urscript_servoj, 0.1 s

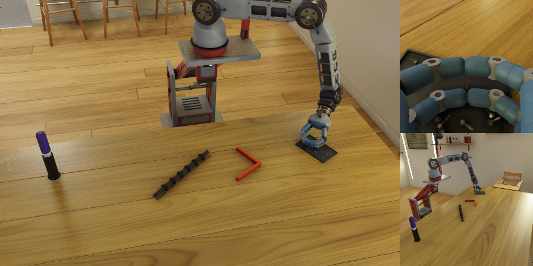R joints -54 78 85 -73 62 -110, 701 316 21, 61 -59 -53, -69 -72 0, 0, tips 18 -7 130, 18 5 130, -18 8 129, -18 -7 129. Torso joints 531. Base. Camera 1802 -410 1125, -74 17 -64, 22 98 1
servoj([-0.9399, 1.3615, 1.4770, -1.2663, 1.0858, -1.9166])
rq_move(255)
set_thumb([0.018, -0.007, 0.130])
set_index([0.018, 0.005, 0.130])
set_middle([-0.018, 0.008, 0.129])
set_ring([-0.018, -0.007, 0.129])
set_torso([0.531])
set_base([0.000, 0.000, 0.0000])

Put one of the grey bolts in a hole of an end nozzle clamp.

servoj([-0.9399, 1.3586, 1.4808, -1.2676, 1.0871, -1.9150])
set_thumb([0.018, -0.005, 0.128])
set_index([0.018, 0.001, 0.127])
set_middle([-0.018, 0.003, 0.128])
set_ring([-0.018, -0.002, 0.128])
set_base([0.000, 0.000, -0.0002])
